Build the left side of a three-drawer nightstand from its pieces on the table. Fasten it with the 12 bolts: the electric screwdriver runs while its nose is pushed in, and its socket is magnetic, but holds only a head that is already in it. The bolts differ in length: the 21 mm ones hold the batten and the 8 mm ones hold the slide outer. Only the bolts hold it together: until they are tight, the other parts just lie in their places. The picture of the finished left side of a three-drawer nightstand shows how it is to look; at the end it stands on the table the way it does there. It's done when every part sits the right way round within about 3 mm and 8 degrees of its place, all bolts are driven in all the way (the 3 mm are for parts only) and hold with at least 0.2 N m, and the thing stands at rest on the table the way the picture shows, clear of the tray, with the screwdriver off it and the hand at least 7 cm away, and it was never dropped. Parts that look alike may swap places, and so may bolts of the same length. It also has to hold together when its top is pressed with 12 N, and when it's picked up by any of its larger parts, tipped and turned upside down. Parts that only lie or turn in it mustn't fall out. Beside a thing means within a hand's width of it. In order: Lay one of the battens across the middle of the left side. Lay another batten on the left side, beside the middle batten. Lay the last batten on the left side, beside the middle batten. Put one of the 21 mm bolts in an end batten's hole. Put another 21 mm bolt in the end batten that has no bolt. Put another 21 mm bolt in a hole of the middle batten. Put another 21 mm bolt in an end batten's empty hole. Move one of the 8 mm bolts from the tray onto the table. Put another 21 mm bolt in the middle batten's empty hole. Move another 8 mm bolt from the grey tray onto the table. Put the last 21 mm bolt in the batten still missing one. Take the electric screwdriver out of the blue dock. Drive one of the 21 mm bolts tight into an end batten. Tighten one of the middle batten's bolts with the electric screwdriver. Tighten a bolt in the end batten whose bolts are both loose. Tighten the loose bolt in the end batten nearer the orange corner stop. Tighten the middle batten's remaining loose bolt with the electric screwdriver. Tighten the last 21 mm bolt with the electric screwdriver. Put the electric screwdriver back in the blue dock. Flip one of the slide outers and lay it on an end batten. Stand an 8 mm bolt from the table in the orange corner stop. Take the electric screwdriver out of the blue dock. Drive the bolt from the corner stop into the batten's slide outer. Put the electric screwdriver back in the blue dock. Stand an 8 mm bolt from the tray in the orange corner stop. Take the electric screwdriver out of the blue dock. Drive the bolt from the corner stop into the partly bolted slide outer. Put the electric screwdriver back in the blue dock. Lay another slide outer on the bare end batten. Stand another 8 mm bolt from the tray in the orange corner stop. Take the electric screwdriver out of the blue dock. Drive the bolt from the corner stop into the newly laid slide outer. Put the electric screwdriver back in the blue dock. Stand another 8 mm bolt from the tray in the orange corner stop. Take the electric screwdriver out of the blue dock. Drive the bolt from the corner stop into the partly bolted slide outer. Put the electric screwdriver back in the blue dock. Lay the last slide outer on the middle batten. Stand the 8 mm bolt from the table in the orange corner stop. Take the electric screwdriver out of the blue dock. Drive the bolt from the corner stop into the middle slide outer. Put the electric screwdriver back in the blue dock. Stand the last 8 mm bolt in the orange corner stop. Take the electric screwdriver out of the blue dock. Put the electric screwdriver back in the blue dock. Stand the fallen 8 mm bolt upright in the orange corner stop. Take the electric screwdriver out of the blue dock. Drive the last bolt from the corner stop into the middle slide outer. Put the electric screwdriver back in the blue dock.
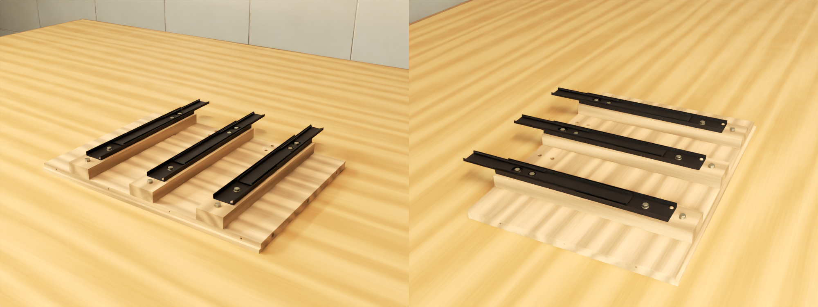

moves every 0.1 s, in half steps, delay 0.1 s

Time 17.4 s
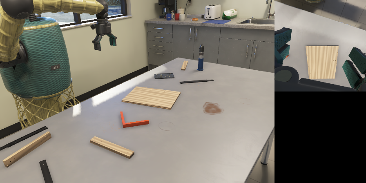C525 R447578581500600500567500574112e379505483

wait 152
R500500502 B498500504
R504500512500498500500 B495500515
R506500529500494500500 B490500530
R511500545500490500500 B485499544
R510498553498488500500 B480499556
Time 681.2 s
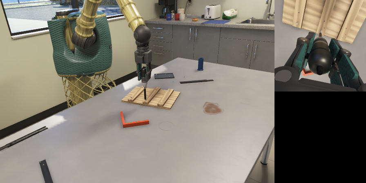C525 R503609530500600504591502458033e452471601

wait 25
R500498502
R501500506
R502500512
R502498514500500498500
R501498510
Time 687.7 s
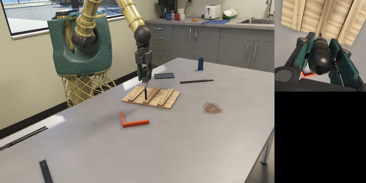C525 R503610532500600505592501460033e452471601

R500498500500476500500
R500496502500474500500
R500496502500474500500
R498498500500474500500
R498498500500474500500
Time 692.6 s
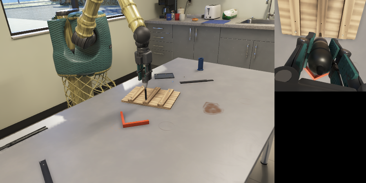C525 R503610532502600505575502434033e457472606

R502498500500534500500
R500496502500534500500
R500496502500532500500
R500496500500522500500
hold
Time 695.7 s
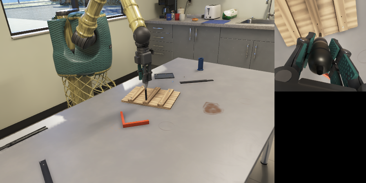C525 R504611532503600504552502414033e463473610

hold
hold
hold
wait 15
R498500502
hold
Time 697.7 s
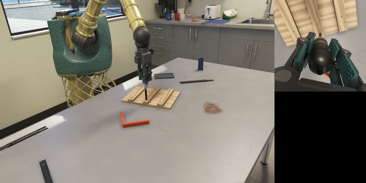C525 R504611532503600504552502414033e463473610

R500502502
R502504502
hold
R500506502
hold
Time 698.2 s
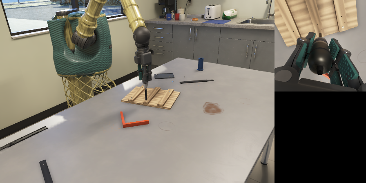C525 R504611532503600504552502414033e463473611

hold
hold
R500506500
hold
hold
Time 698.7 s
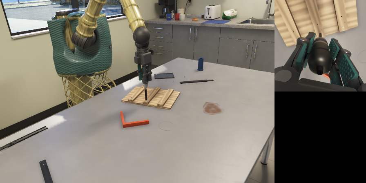C525 R504611532503600504552502414033e463474610

hold
hold
R502506500
hold
hold
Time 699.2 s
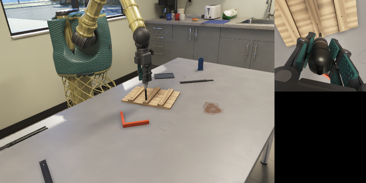C525 R504612532503600504552502414033e463474610

R500504500
hold
hold
hold
hold
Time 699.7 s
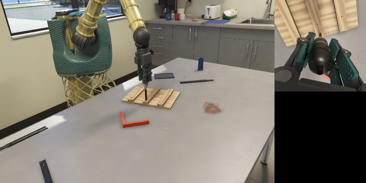C525 R504612532503600505552502414033e463474610

R500504502
hold
R498506502
hold
hold
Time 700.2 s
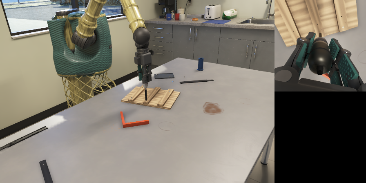C525 R503612532503600504552502414033e463474610

hold
R500506500
hold
hold
hold
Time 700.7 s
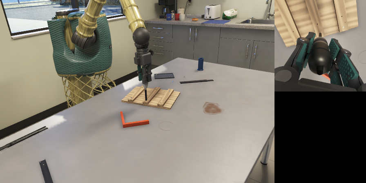C525 R503612532504600504552502414033e463474609

hold
hold
hold
hold
hold
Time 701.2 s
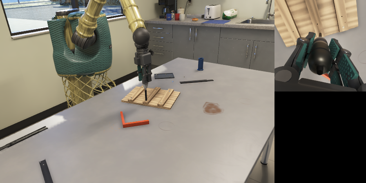C525 R503612532504600504552502414033e463474609

R500506500
hold
R500504502
hold
R500504502
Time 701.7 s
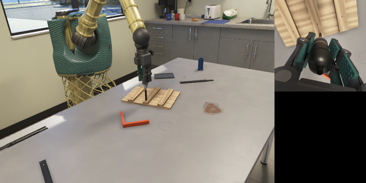C525 R503612532503600504552502414033e463474609

hold
R500506500
hold
R502506502
hold
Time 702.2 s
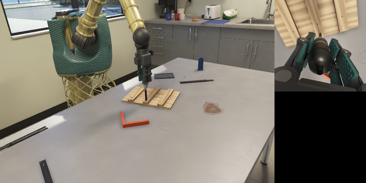C525 R503612532503600504552502414033e463474609

R500504502
hold
R498506500
hold
hold
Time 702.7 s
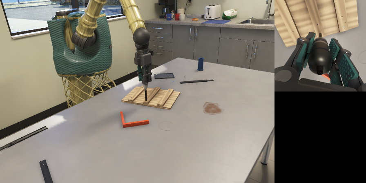C525 R503613532503600504552502414033e463474609

hold
hold
hold
R500506500
hold
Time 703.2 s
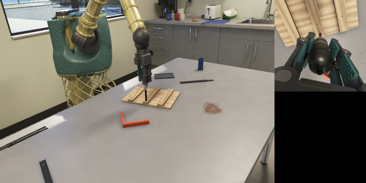C525 R503613532503600504552502414033e463474609

hold
hold
hold
R498506500
hold
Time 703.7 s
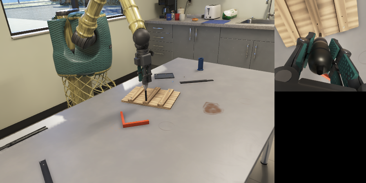C525 R503613532503600504552502414033e463474609

R500504502
hold
hold
R500506500
hold
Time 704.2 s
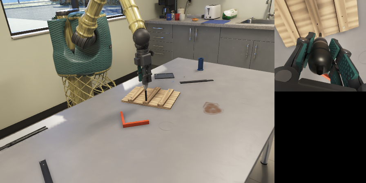C525 R503613532503600504552502414033e463474609

hold
hold
hold
hold
hold
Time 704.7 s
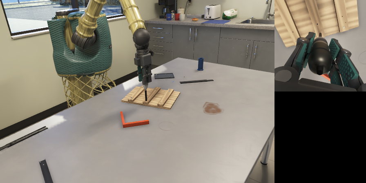C525 R503613532503600504552502414033e463474609

hold
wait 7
R500502500500498500500
R500500500500494500500
R500498500498494500500
R500496500
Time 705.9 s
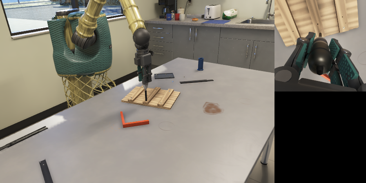C525 R503613532503600505554502416033e463474609

R502494500
R500490500
R500486500
R498482502
hold
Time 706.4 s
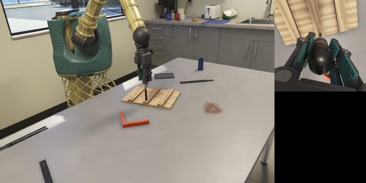C525 R503611531503600504554502416033e462473609

R500494502
hold
hold
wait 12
R498494502
R496490503
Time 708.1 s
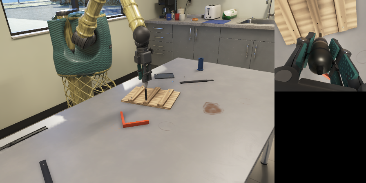C525 R503610532503600504554501416033e462473610

R491484505500502500500
R483480507500504500500
R473478510500508500500
R464478515500510502500
R455484521500512502500
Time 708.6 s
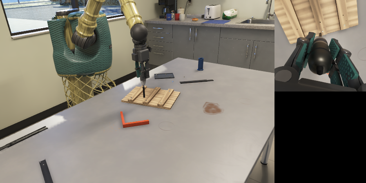C525 R500607533503600504551501414033e459470613

R447490524500516500500
R443498524500516500500
R445504526500514502500
R453510523500512502500
R464510517500510502500
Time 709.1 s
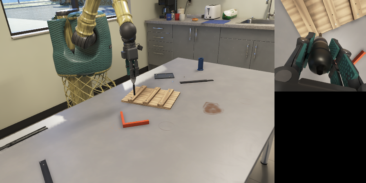C525 R485606539503600503539502408033e454465619

R475510510500508500500
R485508506500506500500
R490504503
R496500503
hold
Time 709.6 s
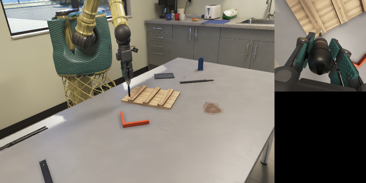C525 R479609541503600503533502406033e453464619

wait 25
R502498502
R506500501
R510500503
R513500504502500500500
R511500505
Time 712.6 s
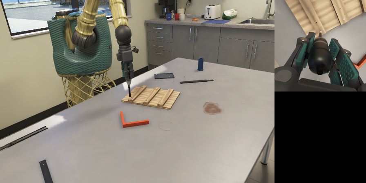C525 R480609542503600503533502406033e454465619

R507500503
hold
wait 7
R500498500
hold
R500500500
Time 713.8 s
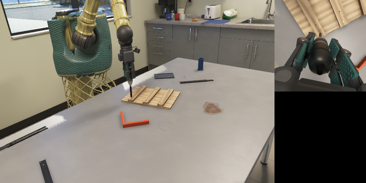C525 R482610542503600504533503406033e455465619

R500500502
R500500502
R500500502
R498500500
R498500500
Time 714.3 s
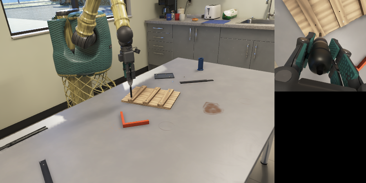C525 R482610542503600504533503406033e455465619

R500498502
hold
hold
hold
hold
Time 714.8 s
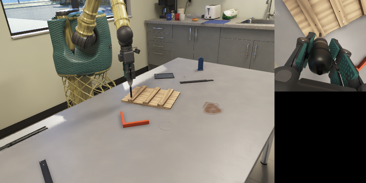C525 R482610542503600504533503406033e455465619

hold
hold
hold
hold
hold
hold
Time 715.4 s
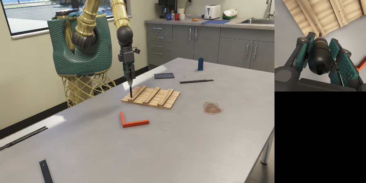C525 R482610542503600504533503406033e455465619

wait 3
R498498500500494500500
R498498498500484500500
R498498498500476500500
R500498500500474500500
R500496500500474500500
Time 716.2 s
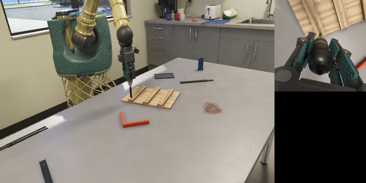C525 R482610542503600505546503411033e453465617

R500496502498474500500
R500498502500474500500
R500498502500476500500
R500498502500476500500
R500498502500474500500
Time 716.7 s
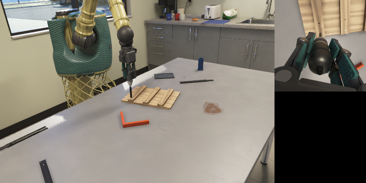C525 R482610542501600505568503426033e448464613

R500498502500474498500
R498498500500476498500
R498496500500482500500
R500496500500490500500
hold
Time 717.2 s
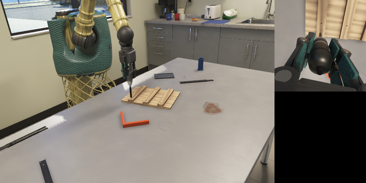C525 R482610542501600505580502440033e444463610

hold
hold
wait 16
R498498500
hold
R500498502
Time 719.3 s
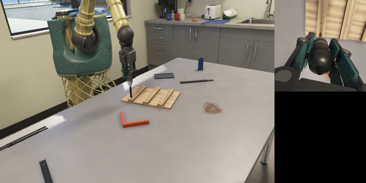C525 R482610542501600505580502441033e443463610

hold
hold
hold
hold
hold
